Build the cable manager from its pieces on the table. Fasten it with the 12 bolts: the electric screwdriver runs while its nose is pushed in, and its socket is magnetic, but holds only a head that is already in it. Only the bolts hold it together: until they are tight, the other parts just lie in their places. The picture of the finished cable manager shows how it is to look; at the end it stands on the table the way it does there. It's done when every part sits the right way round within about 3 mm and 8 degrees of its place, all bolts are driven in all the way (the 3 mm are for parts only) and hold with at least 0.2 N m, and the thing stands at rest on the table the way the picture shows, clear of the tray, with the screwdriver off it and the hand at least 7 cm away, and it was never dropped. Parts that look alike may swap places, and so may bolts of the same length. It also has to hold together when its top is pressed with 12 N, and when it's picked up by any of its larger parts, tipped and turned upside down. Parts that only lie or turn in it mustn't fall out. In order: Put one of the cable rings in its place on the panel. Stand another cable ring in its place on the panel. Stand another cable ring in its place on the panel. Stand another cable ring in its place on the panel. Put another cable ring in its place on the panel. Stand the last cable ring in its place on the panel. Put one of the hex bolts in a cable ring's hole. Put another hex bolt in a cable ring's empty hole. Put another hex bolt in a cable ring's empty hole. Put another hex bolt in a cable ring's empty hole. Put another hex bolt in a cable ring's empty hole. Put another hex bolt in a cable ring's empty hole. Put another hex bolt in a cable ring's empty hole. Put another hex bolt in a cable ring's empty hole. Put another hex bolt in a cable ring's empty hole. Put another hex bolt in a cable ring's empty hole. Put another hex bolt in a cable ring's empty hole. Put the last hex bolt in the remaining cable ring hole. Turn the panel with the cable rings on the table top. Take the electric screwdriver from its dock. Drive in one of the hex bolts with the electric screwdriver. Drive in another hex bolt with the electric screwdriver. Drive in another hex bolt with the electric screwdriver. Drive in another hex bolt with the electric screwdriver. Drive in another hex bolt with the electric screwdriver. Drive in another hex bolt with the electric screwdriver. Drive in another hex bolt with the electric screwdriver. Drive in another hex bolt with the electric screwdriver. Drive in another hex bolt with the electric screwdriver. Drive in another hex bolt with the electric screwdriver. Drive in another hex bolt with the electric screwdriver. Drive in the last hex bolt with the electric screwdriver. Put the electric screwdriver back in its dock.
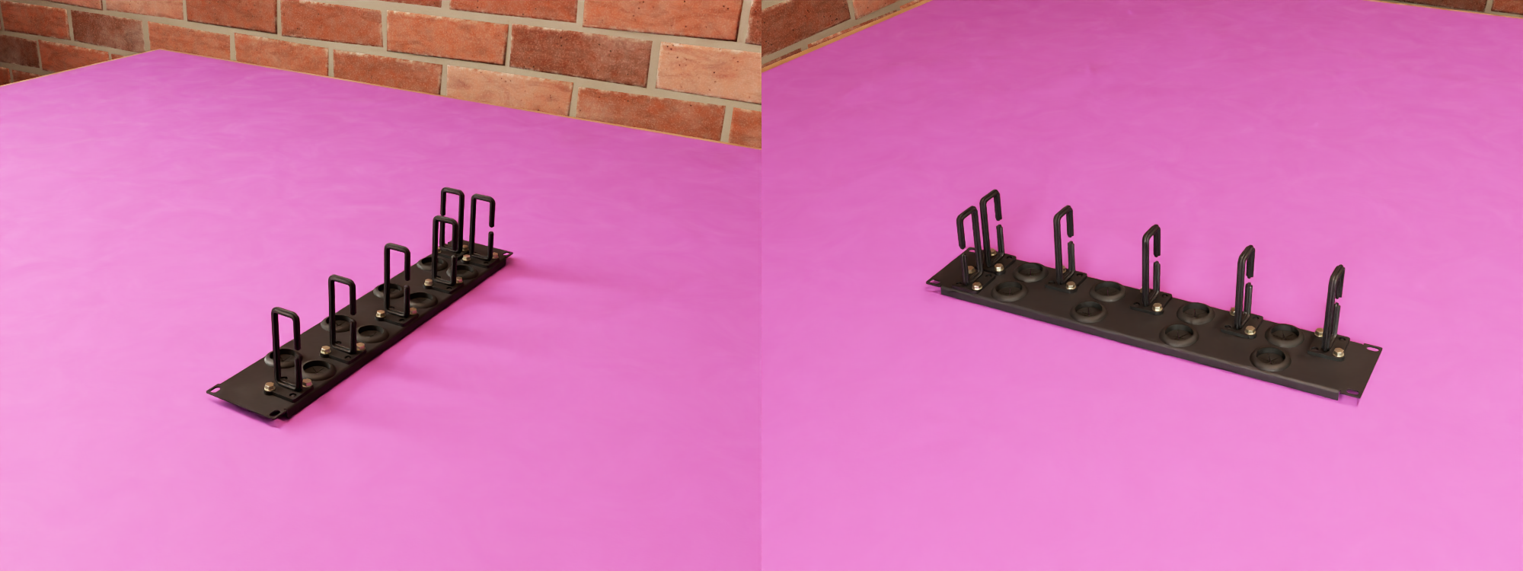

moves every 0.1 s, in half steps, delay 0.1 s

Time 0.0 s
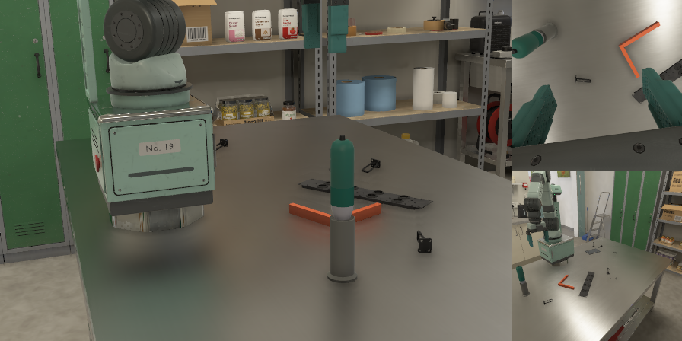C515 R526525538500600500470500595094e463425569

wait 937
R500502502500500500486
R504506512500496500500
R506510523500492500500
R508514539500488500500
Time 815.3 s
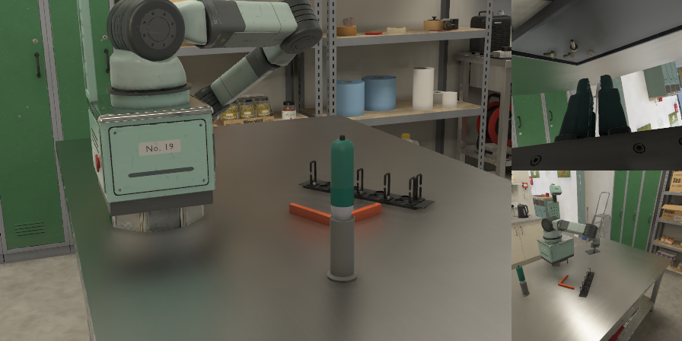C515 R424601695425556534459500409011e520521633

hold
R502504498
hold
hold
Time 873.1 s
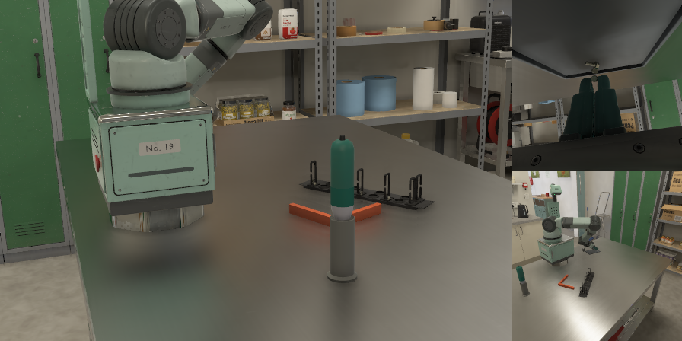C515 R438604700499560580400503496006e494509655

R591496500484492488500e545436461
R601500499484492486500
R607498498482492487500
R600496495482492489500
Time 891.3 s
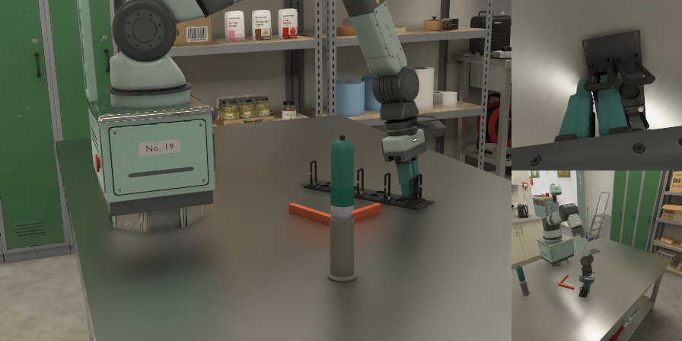C515 R578607595515598491436503423011e530479588

hold
hold
hold
hold
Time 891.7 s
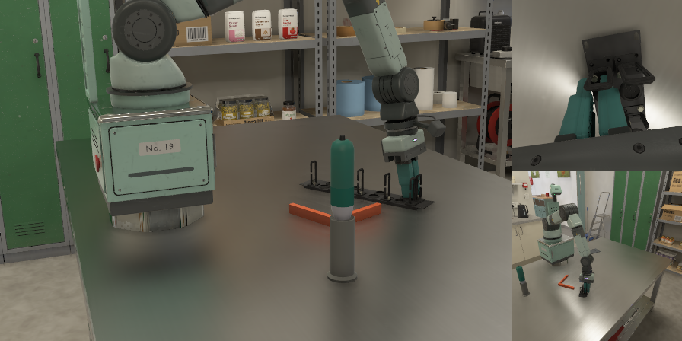C515 R578607595515598491436503423011e530479588

hold
hold
hold
hold
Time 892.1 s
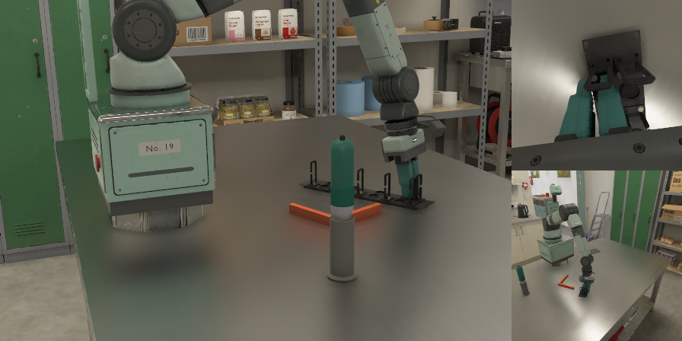C515 R578607595515598491436503423011e530479588

hold
hold
hold
hold
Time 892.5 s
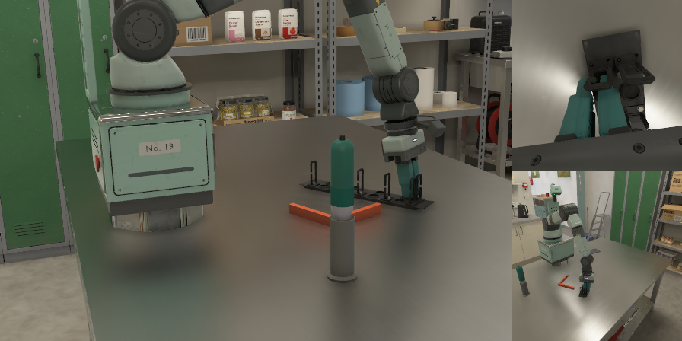C515 R578607595515598491436503423011e530479588

hold
hold
hold
hold
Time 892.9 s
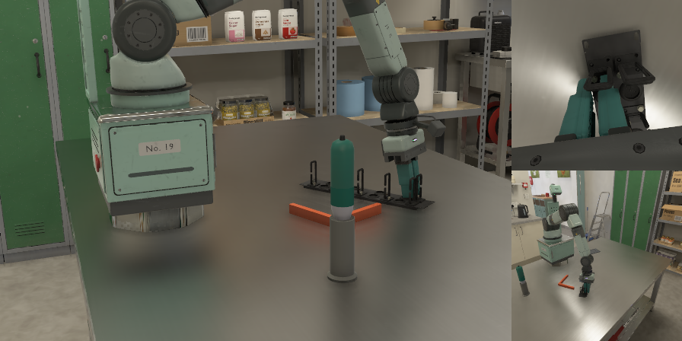C515 R578607595515598491436503423011e530479588

hold
hold
hold
hold
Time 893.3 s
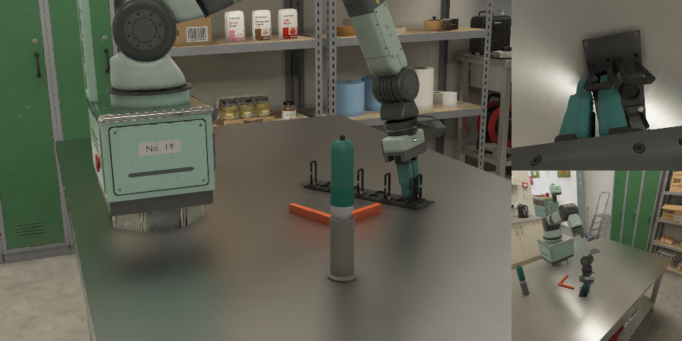C515 R578607595515598491436503423011e530479588

hold
hold
hold
hold
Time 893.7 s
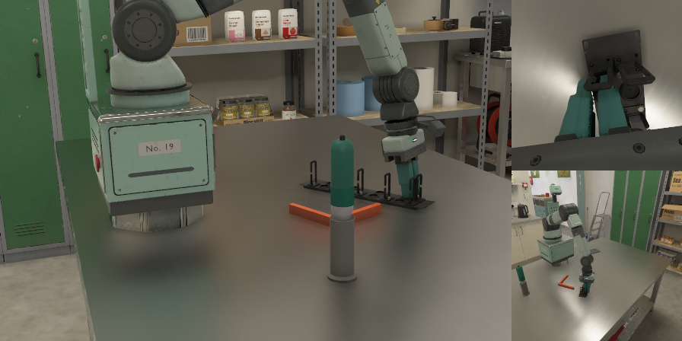C515 R578607595515598491436503423011e530479588

hold
hold
hold
hold
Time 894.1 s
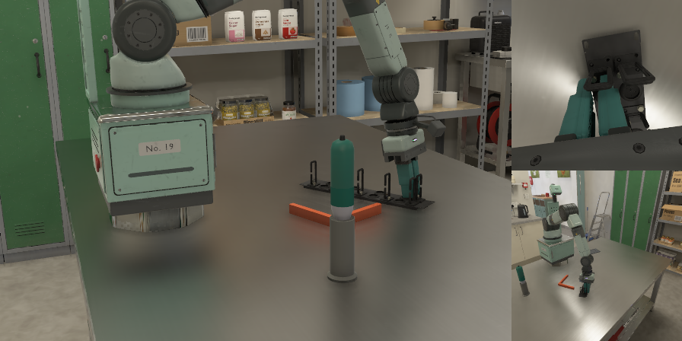C515 R578607595515598491436503423011e530479588

hold
hold
hold
hold
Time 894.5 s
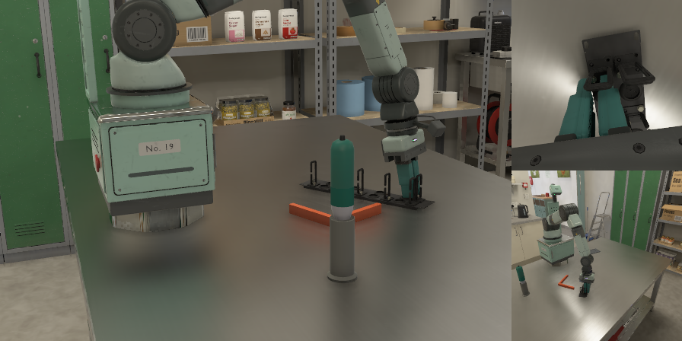C515 R578607595515598491436503423011e530479588

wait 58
R500500502
R498494502500500500500
R493490507500502500500
R486484516504504499500
R477480532508506499504
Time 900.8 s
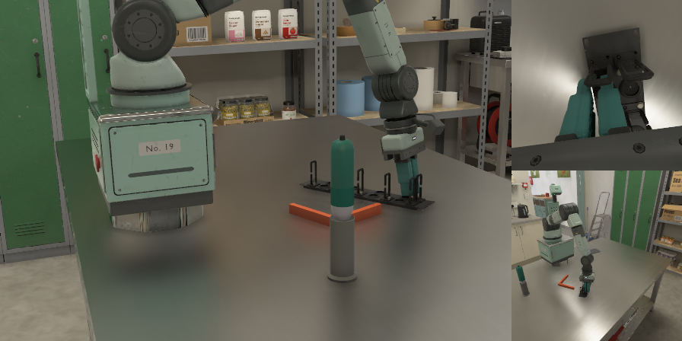C515 R577606596515598491435503424011e529477589

R467478549512508500500
R455484563516512500500
R447492575518516499497
R440498582520518501500
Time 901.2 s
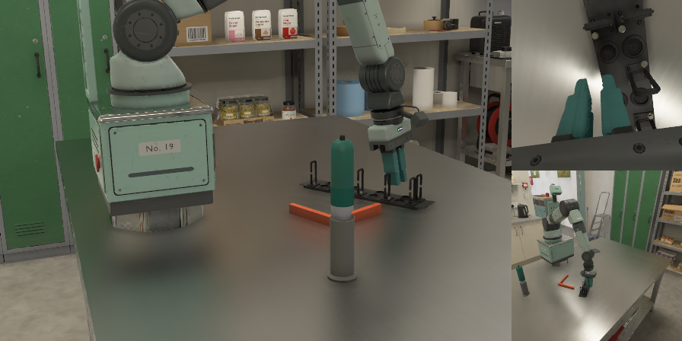C515 R569602607516599500430511430015e525471594

R434500587522518501500
R436500585522518501500
R440498586522518501500
R446500587523516503500
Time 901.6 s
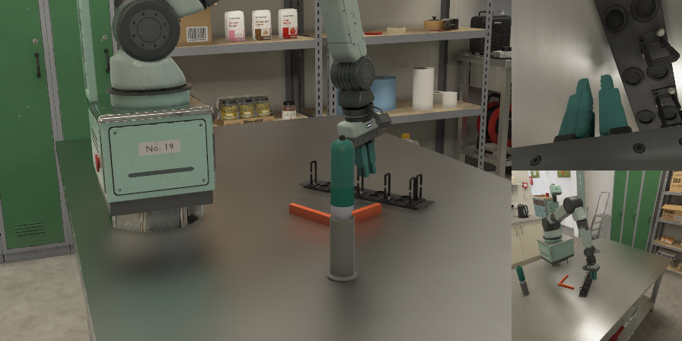C515 R557602623516598512422520441012e522469600

R447500591521514503500
R449500589519514503500
R449500591519514503500
R451500590519514503500
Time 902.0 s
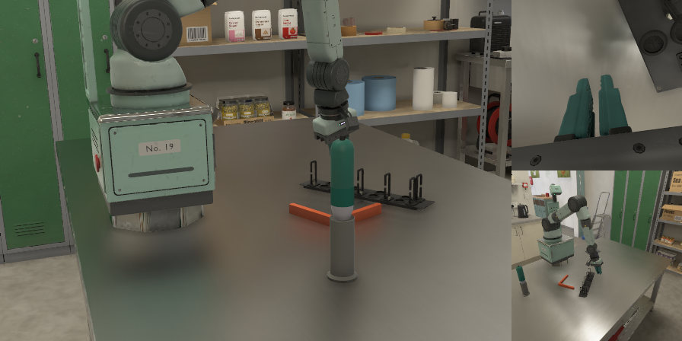C515 R544602645517595526415527456012e518469612

R453498588517514506500
R451496588519514505500
R450496584519512503500
R443498579517512504500e483510537
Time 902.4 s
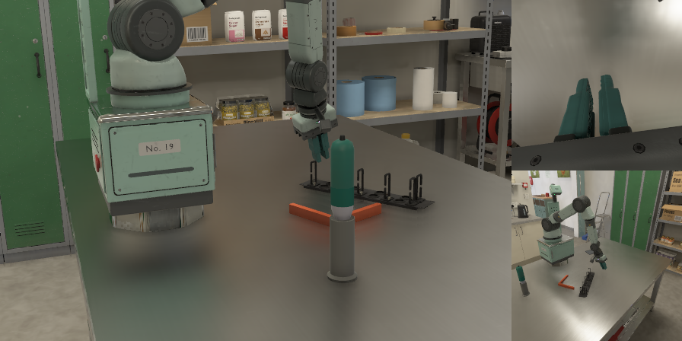C515 R535601662517592535410529467012e514470619

R432500575517512506500
R423502568517510506500
R417496563515510506500
R410494558515510506500
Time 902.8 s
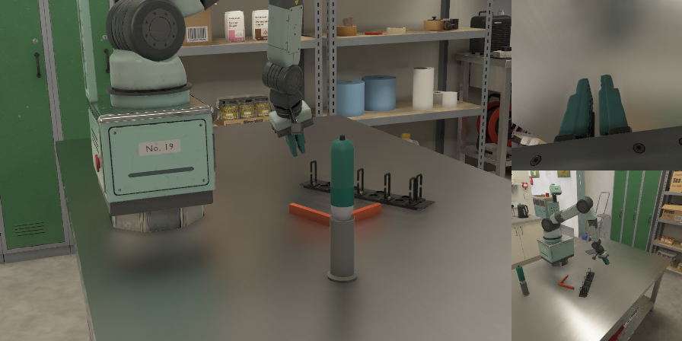C515 R521601677517588545407529479012e510472627

R409494554515510506500
R412496550515510506500
R415496551515510506500
R416498547515510506500
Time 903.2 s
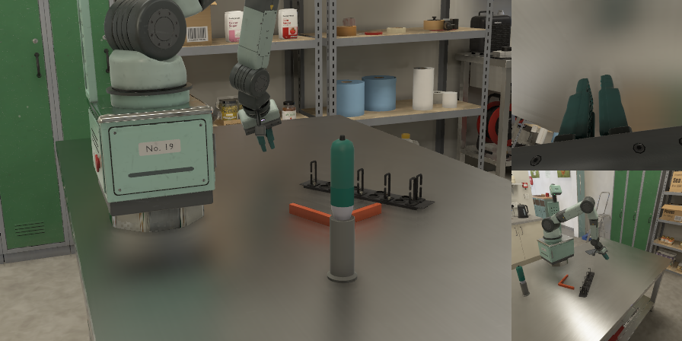C515 R500600691517582554404527490012e500474639

R414500547515508508500
R411502542515508508500
R404504537517510507500
R397504528520510509500
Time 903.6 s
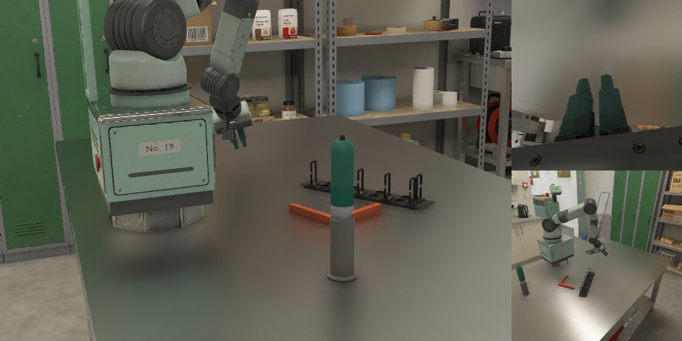C515 R484600699517578561403523499012e495478645

R395502518520512509500
R396500506520512511500e468550539
R399500499522510511500
R404500496522510513500
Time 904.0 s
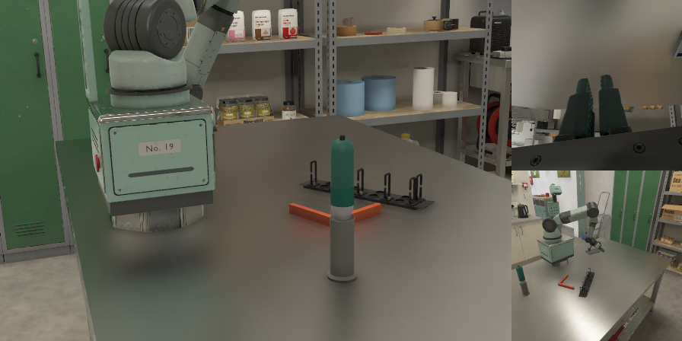C515 R458601703518568571402514511012e485490656

R409500498520510513500
R419502498518508511500
R433504498515506508500e465550523
R453506497511504506500
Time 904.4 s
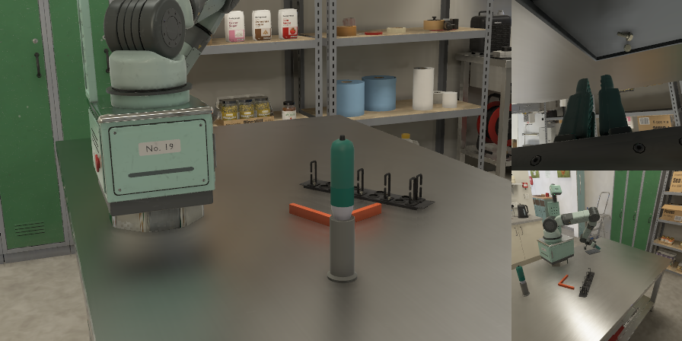C515 R442601702517560578402504519012e478498662

R473508498507502503500
R486506500
hold
hold
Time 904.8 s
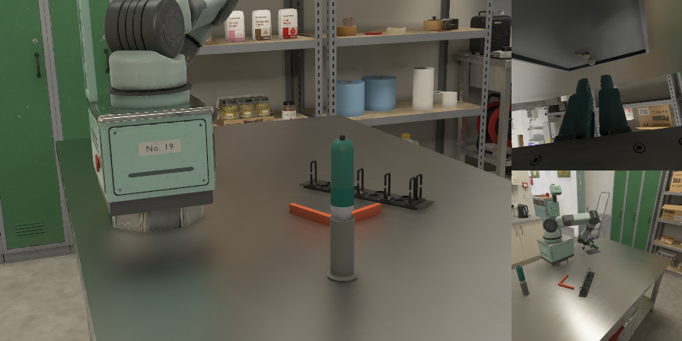C515 R434602702517556581402500521012e474505664

hold
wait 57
R500506500
R500512500
R500514498
